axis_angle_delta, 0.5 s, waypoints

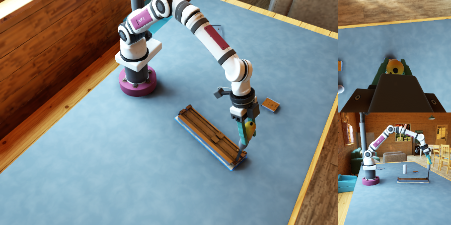R 559 -138 202, 38 -7 -92, -20 -98 0, 34. Camera 606 -670 946, -33 51 -80, 84 55 0

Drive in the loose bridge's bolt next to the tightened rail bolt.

position: -0.1 0.0 -0.4; rotation: -0.47 0.88 0.07 0.3; gripper: 2.5
